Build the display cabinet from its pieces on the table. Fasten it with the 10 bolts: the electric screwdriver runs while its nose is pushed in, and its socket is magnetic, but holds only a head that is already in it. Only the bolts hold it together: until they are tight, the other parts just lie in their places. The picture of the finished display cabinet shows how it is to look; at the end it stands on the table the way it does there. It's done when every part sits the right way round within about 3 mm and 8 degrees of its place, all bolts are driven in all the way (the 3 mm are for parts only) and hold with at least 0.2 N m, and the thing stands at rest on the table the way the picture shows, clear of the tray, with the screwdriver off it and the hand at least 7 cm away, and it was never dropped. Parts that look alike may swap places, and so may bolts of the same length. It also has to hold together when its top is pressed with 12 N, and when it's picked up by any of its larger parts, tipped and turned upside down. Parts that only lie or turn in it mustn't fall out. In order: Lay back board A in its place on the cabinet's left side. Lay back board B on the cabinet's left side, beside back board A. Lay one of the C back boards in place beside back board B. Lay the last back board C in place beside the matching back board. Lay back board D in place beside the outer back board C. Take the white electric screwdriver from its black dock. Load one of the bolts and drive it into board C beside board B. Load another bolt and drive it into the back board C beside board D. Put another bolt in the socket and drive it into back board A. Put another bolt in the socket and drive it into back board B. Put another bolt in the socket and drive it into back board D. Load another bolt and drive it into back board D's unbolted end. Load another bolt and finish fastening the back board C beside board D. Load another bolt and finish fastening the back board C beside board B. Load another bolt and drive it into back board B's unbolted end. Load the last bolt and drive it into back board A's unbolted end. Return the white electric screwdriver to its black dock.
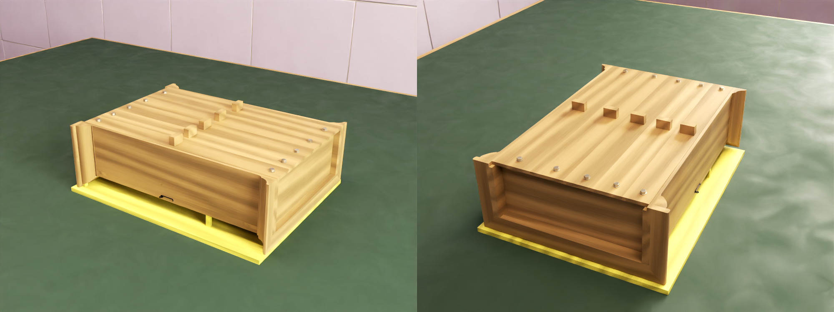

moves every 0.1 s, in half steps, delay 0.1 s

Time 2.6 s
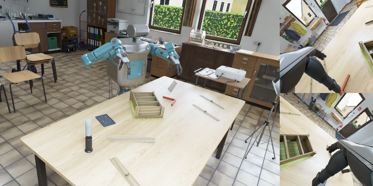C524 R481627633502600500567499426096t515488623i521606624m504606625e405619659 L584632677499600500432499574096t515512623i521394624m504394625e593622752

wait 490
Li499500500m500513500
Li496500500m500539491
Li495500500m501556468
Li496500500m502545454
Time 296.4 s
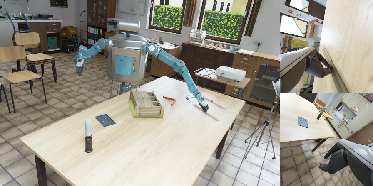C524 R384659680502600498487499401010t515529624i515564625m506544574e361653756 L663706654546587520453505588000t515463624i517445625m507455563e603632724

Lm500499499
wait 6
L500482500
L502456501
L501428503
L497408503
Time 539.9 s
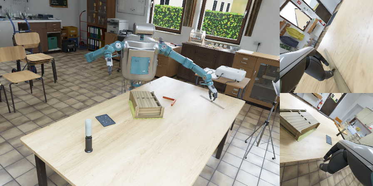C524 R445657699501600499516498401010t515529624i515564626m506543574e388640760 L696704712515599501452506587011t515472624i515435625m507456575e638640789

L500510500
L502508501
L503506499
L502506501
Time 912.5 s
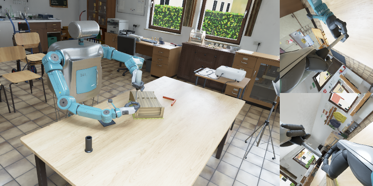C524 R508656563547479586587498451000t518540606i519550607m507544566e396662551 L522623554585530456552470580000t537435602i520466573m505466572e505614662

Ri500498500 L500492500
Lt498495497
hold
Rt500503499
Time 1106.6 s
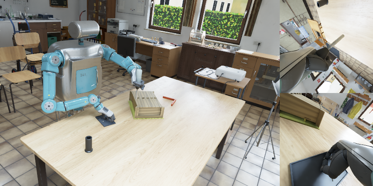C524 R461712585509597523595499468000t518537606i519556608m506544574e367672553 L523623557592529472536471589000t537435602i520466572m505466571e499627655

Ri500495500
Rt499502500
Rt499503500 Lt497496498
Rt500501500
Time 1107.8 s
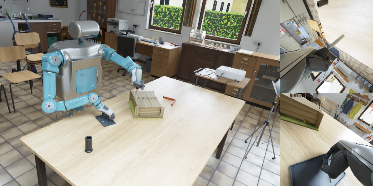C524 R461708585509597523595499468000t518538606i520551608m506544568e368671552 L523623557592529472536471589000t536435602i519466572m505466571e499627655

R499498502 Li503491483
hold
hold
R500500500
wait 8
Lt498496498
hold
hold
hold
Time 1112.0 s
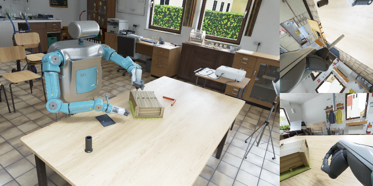C524 R493687579549556566584487448000t518539606i520551608m506544566e378669551 L522623557592529472536471589000t537435602i519466572m505466571e499627655

R529468482525500487500
R528468484527500488500e521472467 Lt497496497
R526466485527500488500
R523466480527500488500
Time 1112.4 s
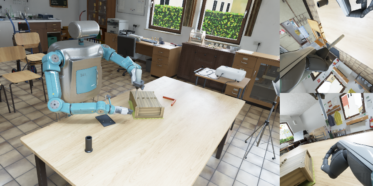C524 R500679576554537576583489446000t518539606i520551608m506544566e383663545 L522623557592529472536471589000t537435601i519466572m505466571e499627655

R520466477527498488500
R518466477527498488500 L502498501
R516464482527496488500 Lt497497499
R514464483527496488500 L500498500
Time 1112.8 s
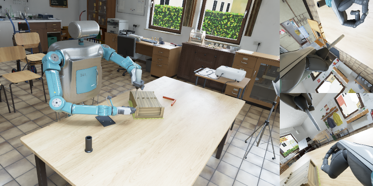C524 R504671572555516582583493445000t518539606i520551608m506544566e387664547 L523623557592529472536471589000t537434601i519466572m505466571e499627655

R514464482527496488500
R513466479527494490500 L500498500
R511466478527492490500
R509468478525494489500
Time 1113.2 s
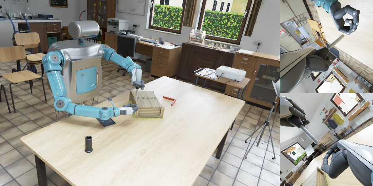C524 R507663567552495585585496448000t518539606i520551608m506544566e393665553 L523623557592529472536471589000t536435601i519466572m505466571e499627655

R506474481521494492500
R504480487516494495500 L498498499
R502490492508498496500
hold
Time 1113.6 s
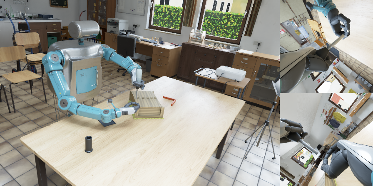C524 R508657564548480586587499451000t518539606i520551608m506544566e397663555 L523623557591529472536471589000t536435601i519466572m505466571e499627655

R500500500
hold
hold
hold
Lt498497499
hold
hold
hold
hold
hold
hold
hold
hold
hold
hold
hold
hold
Lm501492484
hold
hold
hold
hold
hold
hold
Lt497496498
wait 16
L500504500502502501500
L499514497502506501500
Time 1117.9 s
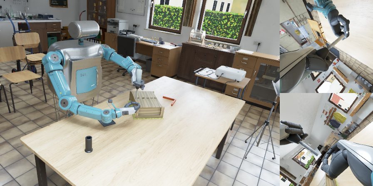C524 R509657563548480585587498451000t518539606i520551608m506544566e397663555 L523623557591529472537471588000t537435602i519466572m506466571e499627655

L499520497499506502500i503490484
L498518499499504502500m500492484
R500498500 L497512501
L499506504500498500500
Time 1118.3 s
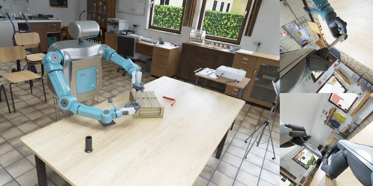C524 R509657564548480585587498451000t518539606i520551608m506544566e397663555 L522627556590529469540471587000t537435602i520466572m505466571e499629657

L499502504500496500500
L499500502501496503500
L500500500501496503500
Lt498496497
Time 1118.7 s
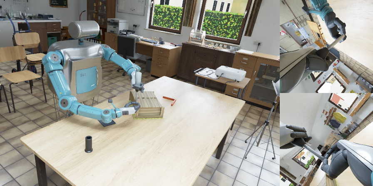C524 R509657563548480585587498451000t518539606i520551608m506544566e397663555 L522627557591529471537471588000t537435602i520466572m505466571e499630656

L499500502500496500500i502490483
L499500502
L499502502501498503500
L499502502501498503500m501492484
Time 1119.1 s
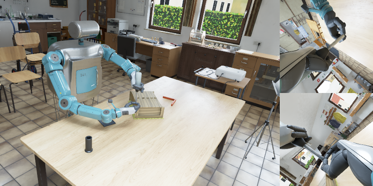C524 R509657563548480585587498451000t518539606i520551608m506544566e397663555 L523628557592529473535471589000t537434601i520466572m505466571e498630656

L499498502
L500490500500498500500t497497499
L500484500
L498478499
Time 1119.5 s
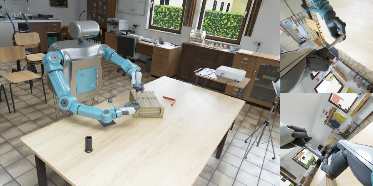C524 R509656563548480585587498451000t519539606i520551608m506544566e397663555 L523627557592529475534471590000t537434601i520466572m505466571e498630655

L497476501
Rt500503498i500498499 L497480501
R498502499t499502499 L497488501
hold
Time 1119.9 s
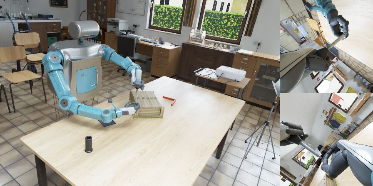C524 R509657563548480585587498451000t518540606i520550607m506544566e397663555 L522623558592528474534471589000t537435601i520466572m505466571e499628655

hold
Ri500498499
hold
hold
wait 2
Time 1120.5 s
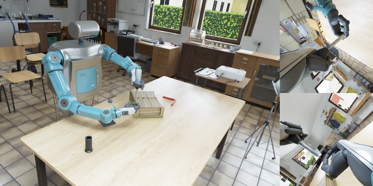C524 R508657563548480585587498451000t518540606i519550607m506544566e397663555 L522623558592528474534471589000t537435601i520466572m505466571e499628654

hold
hold
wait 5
Lt498497499
hold
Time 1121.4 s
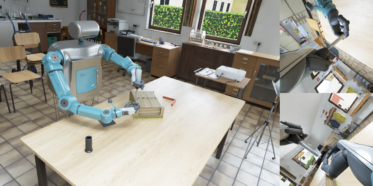C524 R508657563548480585587498451000t518540606i519550607m506544566e397663555 L522623558592529474534471589000t537435602i520466572m505466571e499628654

hold
hold
hold
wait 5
Lt497497498
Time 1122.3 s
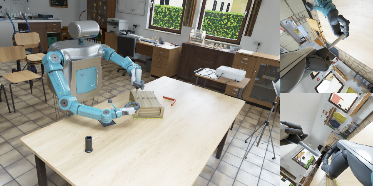C524 R508657563548480585587498451000t518540606i519550607m506544566e397663555 L522623558592529474534471589000t537435602i520466572m505466571e499628654

hold
hold
hold
hold
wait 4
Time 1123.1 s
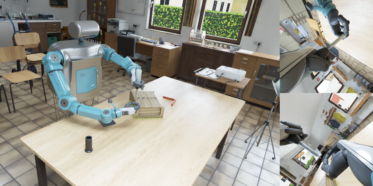C524 R508657563548480585587498451000t518540606i519550607m506544566e397663555 L522623558592529474534471589000t537435601i520466572m505466571e499628654

hold
hold
hold
hold
hold
hold
Lt497496499
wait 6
Lt497496497
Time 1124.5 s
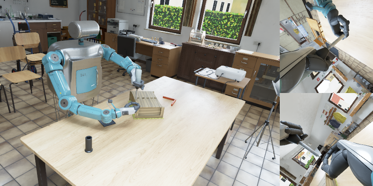C524 R508657563548480585587498451000t518540606i519550607m506544566e397663555 L522623558592529474534471589000t537435602i519466572m505466571e499628654

R494500492i500499499m500500501 L502502513501498503500
R483502475t500499500i500503500m500500502 L507508536503490503500
R472506476492494499500t500496500i499508500m500498504 L512512559503482503500
R468508500474484496500t500494501i499510501m500500507 L518514580505476504500t498496498
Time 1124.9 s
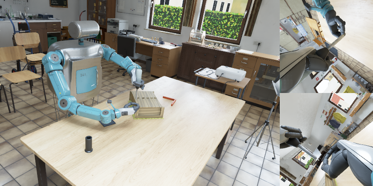C524 R506657560548480586587498451000t518539606i519552607m507544567e395663553 L523624563593530479530470591000t536435601i519466572m505466571e500629658

R470510532459476491500i499507501 L520516593507474504500
R479514563453474489500t500497500 L521518597507472504500
R486514580454474487500 L521518597506470506500
R489516585453472482500 L521520597506470506500
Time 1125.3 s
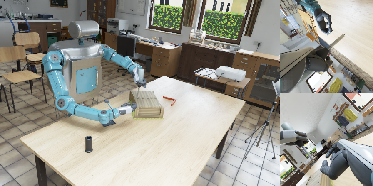C524 R500661569532505595593480470003t518534606i518560608m507544574e395662550 L528628583595532498513466593000t537435601i520466572m505466571e502632669

R485522579452468480500e520486496 L523522598504470506500
R478526568454466481500 L524524600504470506500
R470528553453466482500 L525522603506470506500
R462532544453464482500 L524524605506470506500
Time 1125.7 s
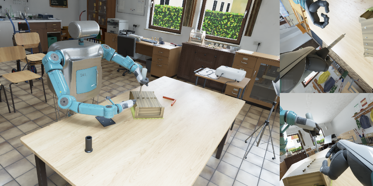C524 R495668585513536593592462502003t518534606i518560608m507544574e399659549 L533633606592535519494463593000t537435601i519466572m505466571e503634682

R455536534454462481500 L524524605504470506500
R453536527457462477500 L526522601504470506500
R453536520459460478500 L524518599504470508500
R454536512460458481500 L522516600504470508500
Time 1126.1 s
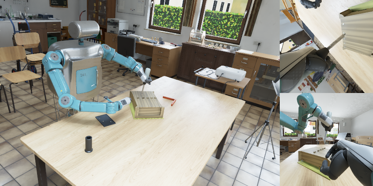C524 R485677592497565576580456541003t518534606i518560608m507544574e399657547 L538638629584537539476460588000t537435601i519466572m505466571e501634697

R452534505462456481500 L522516600504472508500e488484570
R449532502462456481500 L521516602502472507500t497497499
R446530497464454482500 L521516602502470507500
R446532491465452484500 L523520602502470507500
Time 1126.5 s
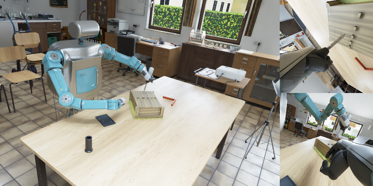C524 R474685592487585551555463575003t518534606i518560608m507544574e400654544 L543642652572539557460456581000t537435602i519466572m505466571e498630712

R448534485467450485500 L526522601502472507500
R451536477469450486500 L524524599502472507500
R451538471468450487500e504482482 L523524596501472509500
R451538465470448488500 L526524595499472508500
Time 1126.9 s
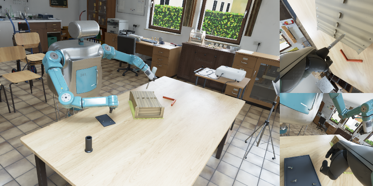C524 R463693587483596523519480596003t518534606i518560608m507544574e400651541 L548648674557540572446452569000t537435602i519466572m505466571e493625725

R454542466474452489500 L524524586500474506500
R463544477480464491500 L519528569501480504500
R475542487487478494500 L512530546499486504500
R489536494 L505530523t497496498
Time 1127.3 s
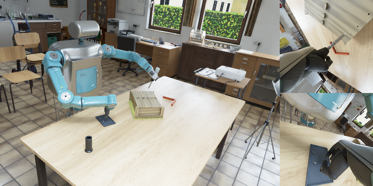C524 R455703580487599500487498599003t518534606i518560608m507544574e399650539 L552654692542542581437450559000t537435602i519466572m505466571e489620732

R496524499 L502522507
R500510500500500500500 L500510500
R500502500
hold
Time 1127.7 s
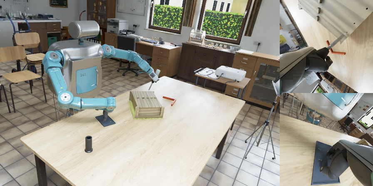C524 R454707579488599499485499599003t518534606i518560608m507544574e399651540 L552658694540542581436449558000t536435602i519466572m505466571e489621732

hold
L498498499
L498498499498500499500
hold
hold
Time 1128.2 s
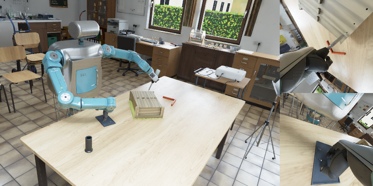C524 R454707579488599499485499599003t518534606i518560608m507544574e399651540 L552658694540542581436450558000t536435602i519466572m505466571e489620733

L500498500497500501500
Lt498496497
hold
hold
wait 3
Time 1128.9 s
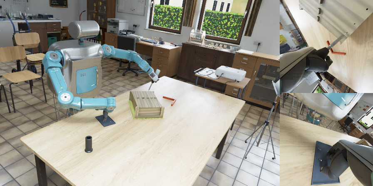C524 R454707579488599499485499599003t518534606i518560608m507544574e399651540 L552658694540543581436450558000t537435601i519466572m505466571e489620733

Lt498497499
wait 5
Lt497497498
hold
Li502491483
hold
hold
hold
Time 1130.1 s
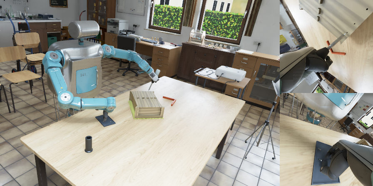C524 R454707579488599499485499599003t518534606i518560608m507544574e399651540 L552658694540543581436450558000t536435601i519466572m505466571e489620733

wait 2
Lt498497499
hold
L498502499
L496506499
L496510501
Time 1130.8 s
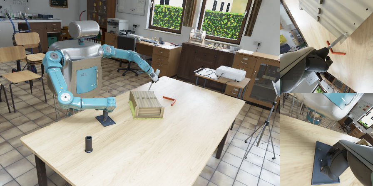C524 R454707579488599499485499599003t518534606i518560608m507544574e399651540 L552659694540543581436450558000t537435602i519466572m505466571e489620733

L496508501
L497504501
L500502500
L500502500
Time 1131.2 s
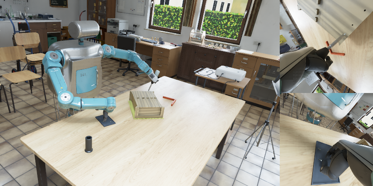C524 R454707579488599499485499599003t518534606i518560608m507544574e399651540 L552660694540543581436450558000t537435602i519466572m505466571e488620733

L500504500
hold
L500502500
hold
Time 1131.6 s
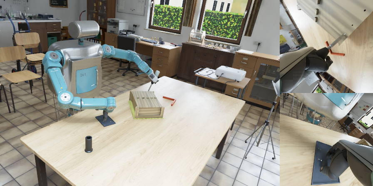C524 R454707579488599499485499599003t518534606i518560608m507544574e399651540 L552661694540543581436450558000t537435602i519466572m505466571e488621733

L500498500
hold
hold
Lt497496498
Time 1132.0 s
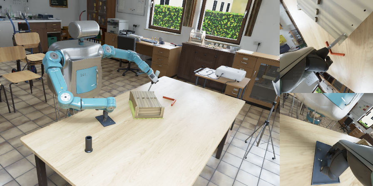C524 R454707579488599499485499599003t518534606i518560608m507544574e399651540 L552661694540543581436450558000t537435602i519466572m505466571e488621733

hold
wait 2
L498498499
L490496499499500491500
L481492500500500481500
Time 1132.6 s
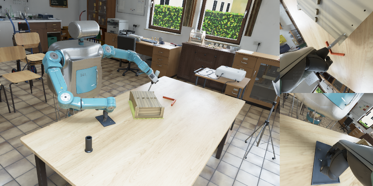C524 R454707579488599499485499599003t518534606i518560608m507544574e399651540 L551660694541542581435452558000t536435602i519466572m505466571e488620734

L473490499501500473500
L469490498502498469500
L469492498501498471500
L473494499500500475500
